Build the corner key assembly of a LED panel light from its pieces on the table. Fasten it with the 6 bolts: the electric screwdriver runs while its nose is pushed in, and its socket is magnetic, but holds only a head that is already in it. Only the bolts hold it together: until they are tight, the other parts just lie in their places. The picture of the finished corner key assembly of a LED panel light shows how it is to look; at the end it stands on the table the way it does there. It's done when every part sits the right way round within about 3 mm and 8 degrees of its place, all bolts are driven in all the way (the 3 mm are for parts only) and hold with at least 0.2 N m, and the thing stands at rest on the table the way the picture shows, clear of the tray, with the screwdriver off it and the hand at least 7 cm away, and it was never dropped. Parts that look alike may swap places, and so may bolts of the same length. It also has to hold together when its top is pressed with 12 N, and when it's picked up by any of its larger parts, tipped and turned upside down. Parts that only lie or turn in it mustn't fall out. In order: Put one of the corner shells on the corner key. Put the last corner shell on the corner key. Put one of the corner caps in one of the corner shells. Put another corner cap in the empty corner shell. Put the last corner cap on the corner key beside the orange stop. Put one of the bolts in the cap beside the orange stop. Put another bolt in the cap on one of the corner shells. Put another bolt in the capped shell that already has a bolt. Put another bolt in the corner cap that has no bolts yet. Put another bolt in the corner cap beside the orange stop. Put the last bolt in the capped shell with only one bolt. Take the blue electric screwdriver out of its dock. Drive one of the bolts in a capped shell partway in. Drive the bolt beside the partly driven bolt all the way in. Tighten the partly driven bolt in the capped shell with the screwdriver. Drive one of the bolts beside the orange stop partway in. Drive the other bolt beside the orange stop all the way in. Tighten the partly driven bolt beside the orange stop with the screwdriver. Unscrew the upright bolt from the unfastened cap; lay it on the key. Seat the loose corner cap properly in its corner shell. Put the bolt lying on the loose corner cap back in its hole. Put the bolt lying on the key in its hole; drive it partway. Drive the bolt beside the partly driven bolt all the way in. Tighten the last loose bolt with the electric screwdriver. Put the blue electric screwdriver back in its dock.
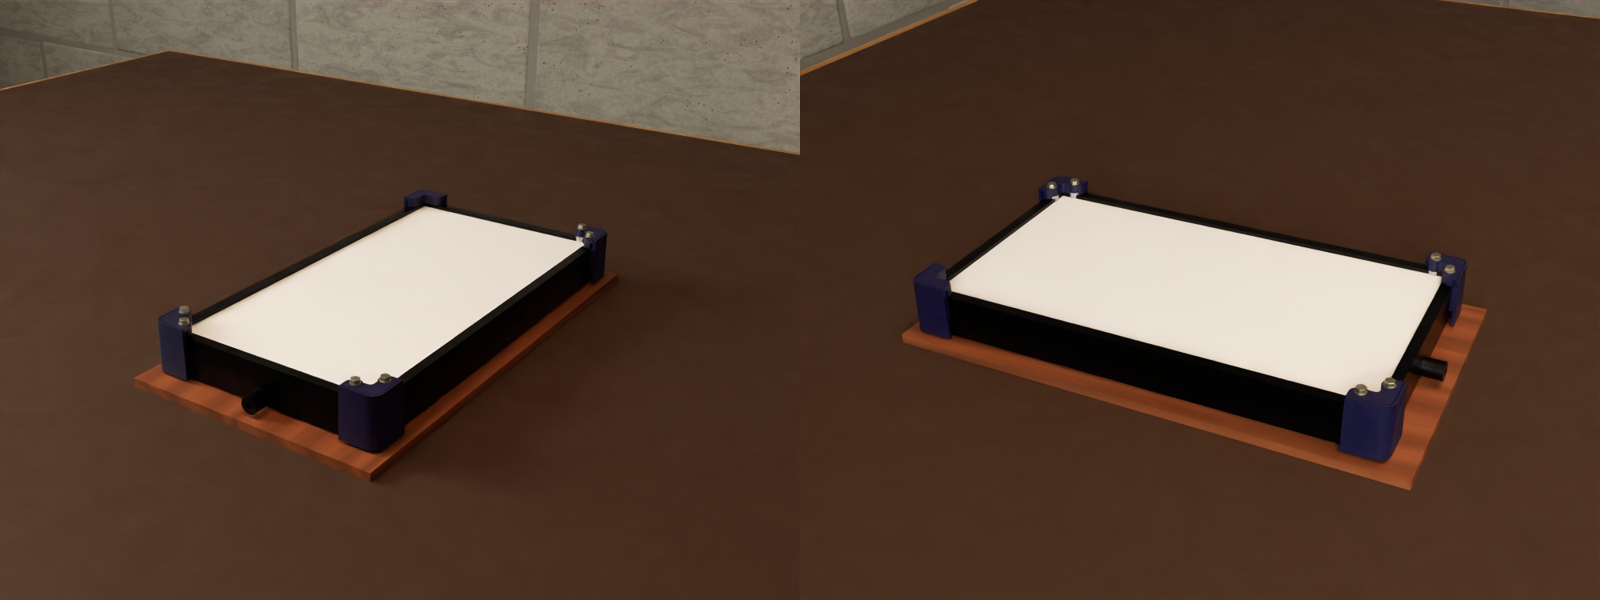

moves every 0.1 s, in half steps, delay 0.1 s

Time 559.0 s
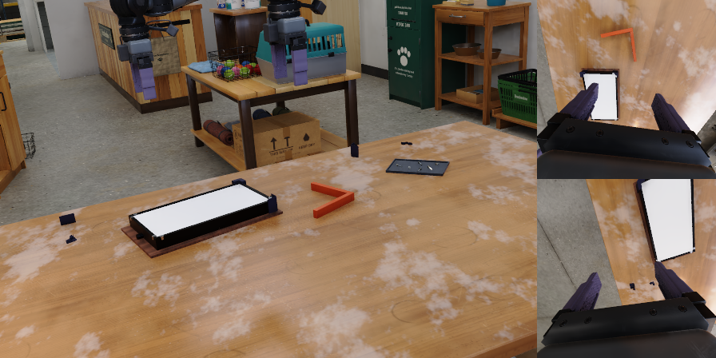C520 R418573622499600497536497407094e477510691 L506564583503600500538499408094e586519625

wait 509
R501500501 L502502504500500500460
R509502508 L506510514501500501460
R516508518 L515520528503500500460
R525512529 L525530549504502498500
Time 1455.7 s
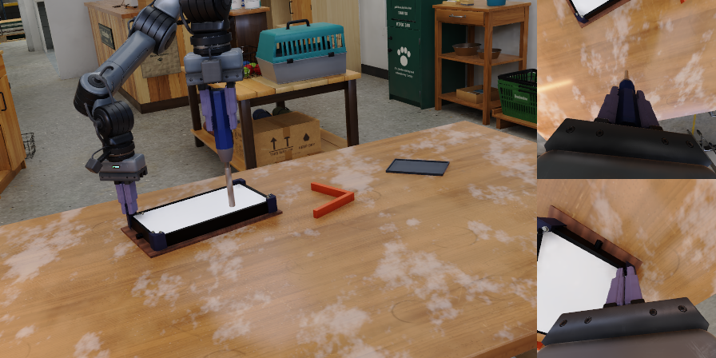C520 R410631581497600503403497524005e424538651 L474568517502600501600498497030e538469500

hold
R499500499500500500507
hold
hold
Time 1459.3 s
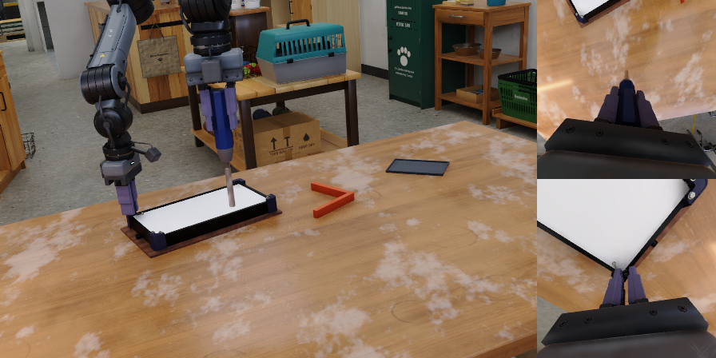C520 R408631582497600498478497402012e415518640 L474568517502600501600498497030e538469500

hold
hold
R500500500500500500496
hold
hold
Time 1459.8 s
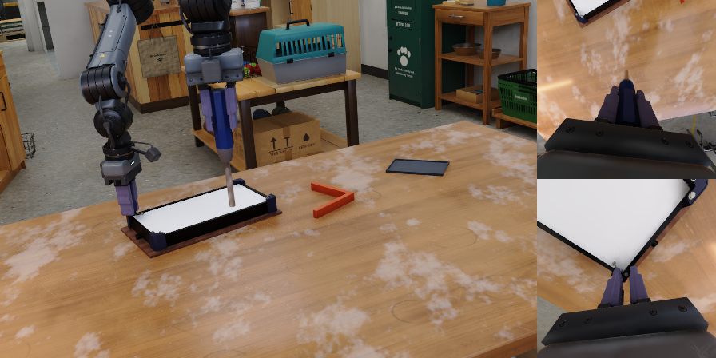C520 R408631582497600498478497402016e415518640 L474568517502600501600498497030e538469500

R500500500500500500506
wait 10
R501498499
hold
hold
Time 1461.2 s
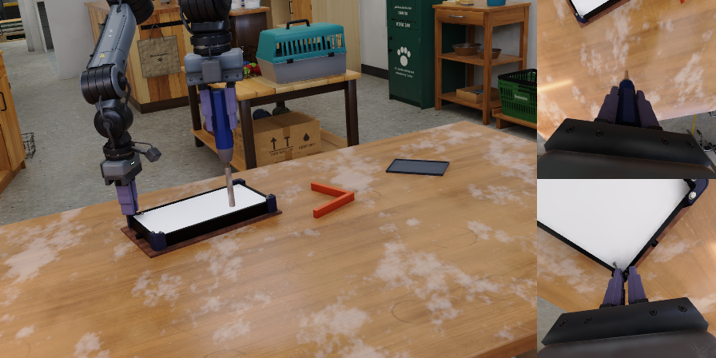C520 R408631582497600498478497402012e415518640 L474568517502600501600498497030e538469500

Re498492496
hold
hold
hold
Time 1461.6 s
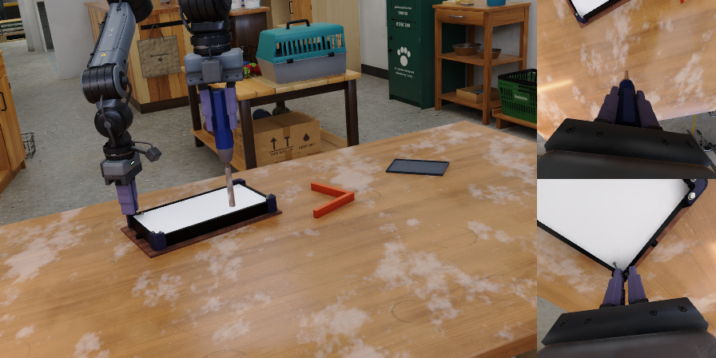C520 R408631582497600498478497402012e415517640 L474568517502600501600498497030e538469500

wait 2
R500500500500502500500
R500500500500522500500
R500500500500546500500
R499500501500558500500
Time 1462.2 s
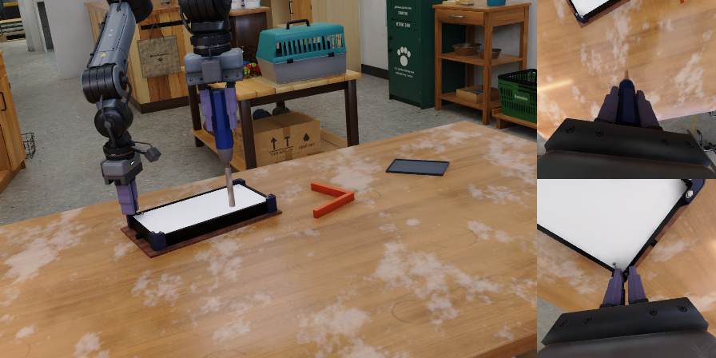C520 R409631582496600498467497406012e415518640 L474568517502600501600498497030e538469500

R499500501500560500500
R500500500500560500500
R499500499500560500500
R499500499500560500500
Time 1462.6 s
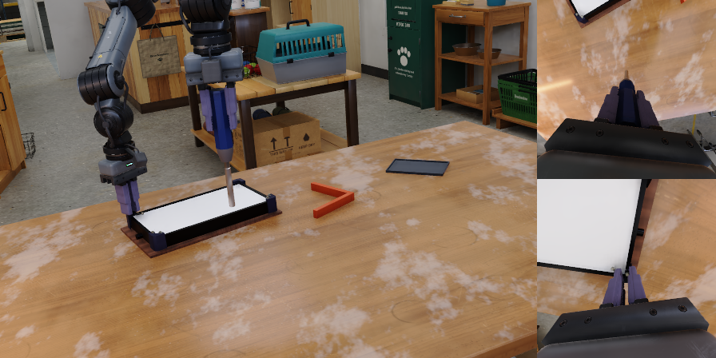C520 R409631582496600500428497431012e415521642 L474568517502600501600498497030e538469500

R500500500500560500500
R500500500500560500500
R500500500500558500500
R500500497500558500500
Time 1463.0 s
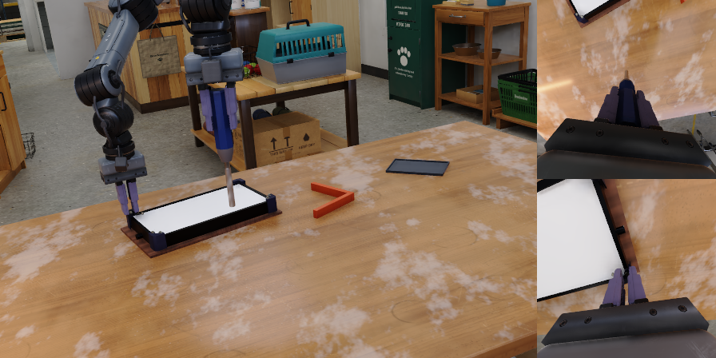C520 R410631582496600501405497470012e416524644 L474568517502600501600498497030e538469500

R500500497500560500500
R501500499500560500500
R499500501500558500500
R500500500500558500500
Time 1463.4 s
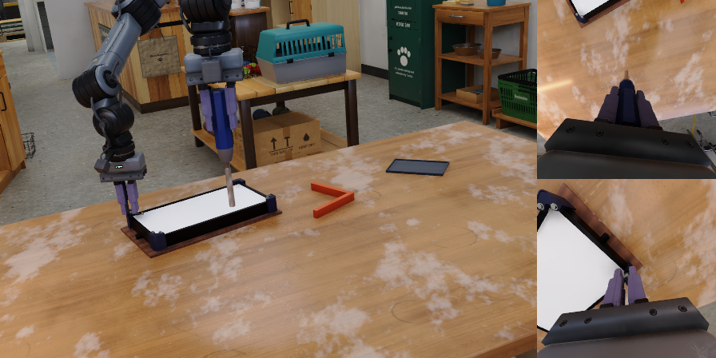C520 R410631581497600503401497515012e417526645 L474568517502600501600498497030e538469500

R500500500500560500500
R500500497499560501500
R500500500500558500500
R500500500500558500500
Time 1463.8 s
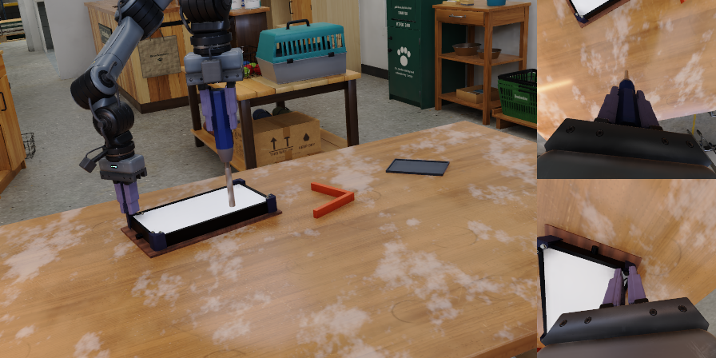C520 R410631580498600503415497553012e418529647 L474568517502600501600498497030e538469500

R499500499500560500500
R500500500500560500500
R500500500500560500500
R500500500500558500500
